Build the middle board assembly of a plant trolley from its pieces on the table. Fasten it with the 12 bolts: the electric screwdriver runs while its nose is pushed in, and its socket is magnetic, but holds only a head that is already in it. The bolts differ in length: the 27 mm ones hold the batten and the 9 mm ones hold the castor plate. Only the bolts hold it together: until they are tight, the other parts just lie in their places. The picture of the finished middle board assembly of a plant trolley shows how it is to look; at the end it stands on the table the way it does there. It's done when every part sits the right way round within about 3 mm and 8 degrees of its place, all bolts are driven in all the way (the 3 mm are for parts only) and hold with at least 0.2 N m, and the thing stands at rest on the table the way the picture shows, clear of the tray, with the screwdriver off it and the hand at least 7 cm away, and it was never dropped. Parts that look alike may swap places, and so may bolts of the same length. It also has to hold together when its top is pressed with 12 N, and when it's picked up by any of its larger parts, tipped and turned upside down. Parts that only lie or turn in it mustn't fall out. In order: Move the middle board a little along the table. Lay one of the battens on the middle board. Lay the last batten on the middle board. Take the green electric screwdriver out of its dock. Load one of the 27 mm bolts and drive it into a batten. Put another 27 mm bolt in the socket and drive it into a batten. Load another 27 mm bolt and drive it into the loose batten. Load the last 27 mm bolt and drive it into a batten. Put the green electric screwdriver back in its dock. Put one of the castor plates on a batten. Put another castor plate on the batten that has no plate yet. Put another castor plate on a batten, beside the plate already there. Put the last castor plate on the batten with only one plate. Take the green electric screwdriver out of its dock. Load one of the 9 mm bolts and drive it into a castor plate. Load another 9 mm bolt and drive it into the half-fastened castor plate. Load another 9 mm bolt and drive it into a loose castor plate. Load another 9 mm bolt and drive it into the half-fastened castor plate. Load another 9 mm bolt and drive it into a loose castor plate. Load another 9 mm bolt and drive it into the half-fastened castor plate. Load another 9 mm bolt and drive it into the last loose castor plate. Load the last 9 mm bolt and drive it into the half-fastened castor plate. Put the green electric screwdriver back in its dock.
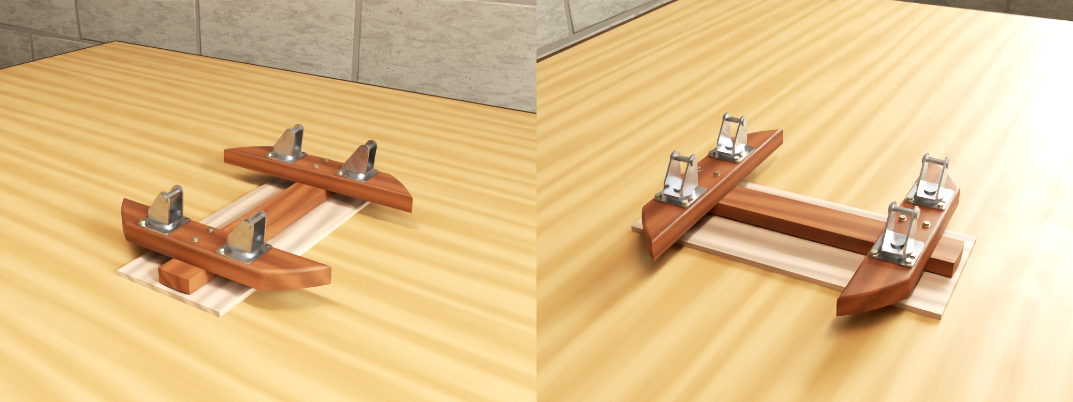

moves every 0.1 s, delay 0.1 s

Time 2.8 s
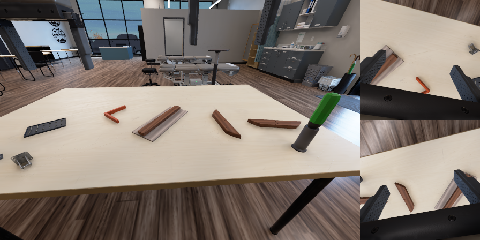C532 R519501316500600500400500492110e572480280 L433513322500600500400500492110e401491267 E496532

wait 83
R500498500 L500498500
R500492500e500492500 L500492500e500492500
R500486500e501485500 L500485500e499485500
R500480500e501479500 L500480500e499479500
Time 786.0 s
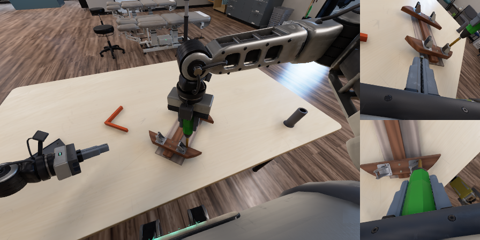C550 R507585312500600500594500467033e578522316 L441598300577527558564469430002e380561202 E485550

R500505500 L520491486527504498500
L514493488522502499500
L509496492515502499500
L506498495509501500500
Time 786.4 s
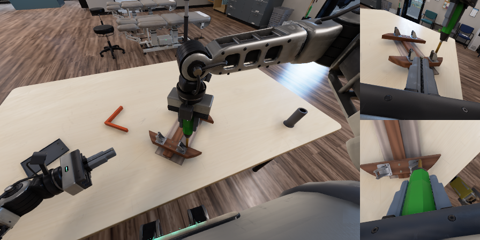C550 R507586312500600500594500467033e578522316 L448595295580504560560496420002e390573194 E485550

L503499498504501500500
hold
hold
hold
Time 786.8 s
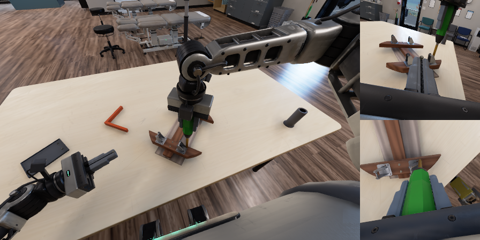C550 R507586312500600500594500467033e578522316 L449595294581500559559500419002e391574194 E485550

hold
hold
hold
hold
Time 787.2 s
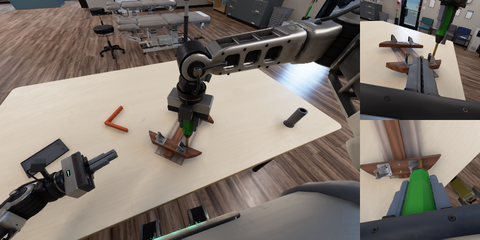C550 R507586312500600500594500467033e578522316 L449595294581500559559500419002e391574194 E485550

hold
hold
hold
hold
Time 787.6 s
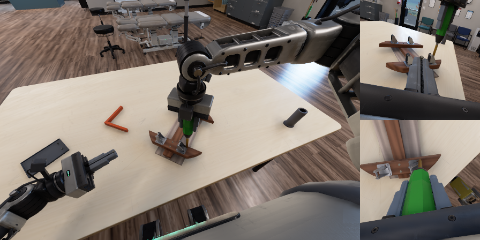C550 R507586312500600500594500467033e578522316 L449595294581500559559500419002e391574194 E485550

hold
hold
hold
hold
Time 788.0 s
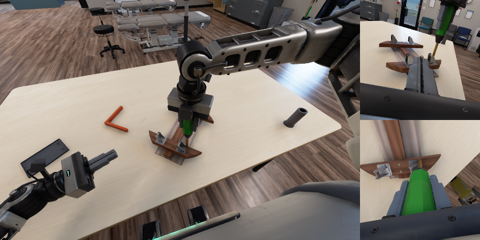C550 R507586312500600500594500467033e578522316 L449595294581500559559500419002e391574194 E485550

hold
hold
hold
hold
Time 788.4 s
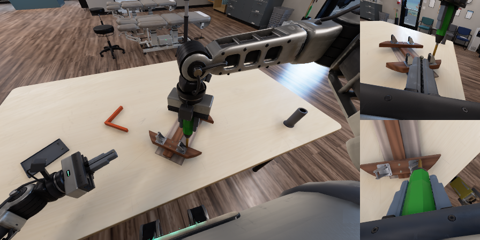C550 R507586312500600500594500467033e578522316 L449595294581500559559500419002e391574194 E485550

hold
hold
hold
hold
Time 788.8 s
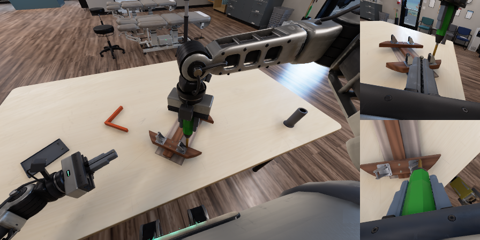C550 R507586312500600500594500467033e578522316 L449595294581500559559500419002e391574194 E485550

R500505500
hold
hold
hold
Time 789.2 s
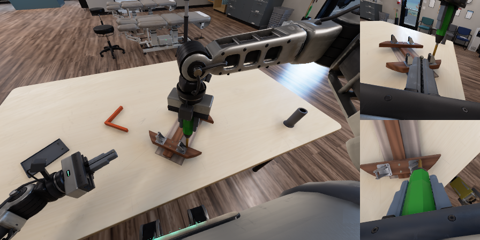C550 R507586312500600500594500467033e578522316 L449595294581500559559500419002e391574194 E485550

hold
R500505499
hold
hold
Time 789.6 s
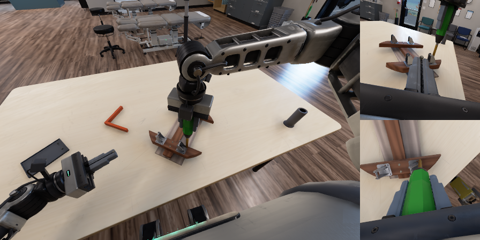C550 R507586312500600500594500467033e578522316 L449595294581500559559500419002e391574194 E485550

hold
R500505500
hold
hold
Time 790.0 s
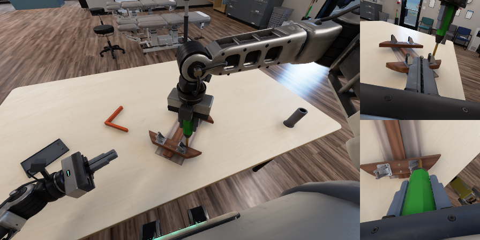C550 R507586312500600500594500467033e578522316 L449595294581500559559500419002e391574194 E485550

hold
hold
hold
hold
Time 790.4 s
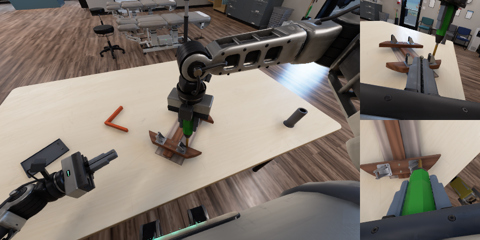C550 R507586312500600500594500467033e578522316 L449595294581500559559500419002e391574194 E485550

hold
hold
hold
hold
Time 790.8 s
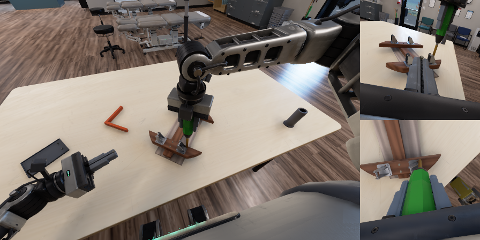C550 R507586312500600500594500467033e578522316 L449595294581500559559500419002e391574194 E485550

hold
hold
hold
hold
